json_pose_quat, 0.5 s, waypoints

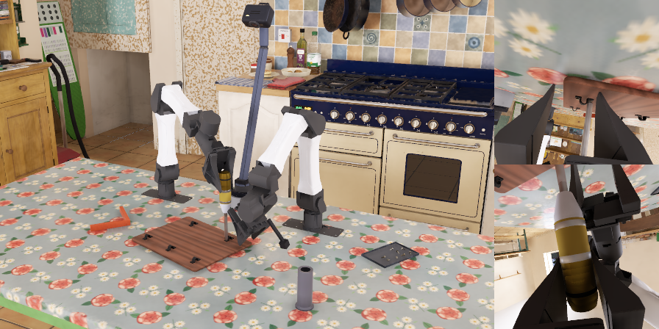R 301 110 947, 45 74 -49, -85 52 0, 36. L 287 178 784, -21 -64 -74, 96 -28 -3, 55. Camera 1764 1012 1600, -83 -47 -32, -49 87 -1
{"right": {"position": [0.301, 0.110, 0.947], "rotation": [0.439, -0.423, 0.753, 0.248], "gripper": 0.036}, "left": {"position": [0.287, 0.178, 0.784], "rotation": [0.204, 0.745, 0.563, -0.296], "gripper": 0.055}}

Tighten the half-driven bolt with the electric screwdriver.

{"right": {"position": [0.301, 0.111, 0.946], "rotation": [0.438, -0.424, 0.754, 0.247], "gripper": 0.026}}
